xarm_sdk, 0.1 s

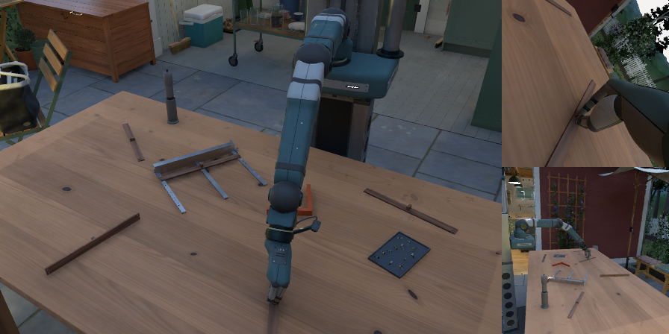R 792 104 20, 5 -14 -99, 95 32 1, 0, tips 15 37 125, 16 56 126, 6 44 73. Base. Camera 1489 362 880, -76 -34 -55, -40 91 -1
arm.set_servo_cartesian([791.6, 104.2, 20.4, 179.7, 8.6, 108.7])
arm.set_gripper_position(0)
arm.move_thumb(15.2, 37.5, 124.6)
arm.move_index(16.0, 56.1, 125.9)
arm.move_middle(6.2, 43.9, 72.8)
base.move(0.0, 0.0, 0.0)

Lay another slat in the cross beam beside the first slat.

arm.set_servo_cartesian([790.8, 104.1, 19.6, 179.9, 8.6, 108.7])
arm.set_gripper_position(4)
arm.move_thumb(16.2, 46.5, 121.6)
arm.move_index(18.0, 46.6, 122.6)
arm.move_middle(6.2, 43.9, 69.2)
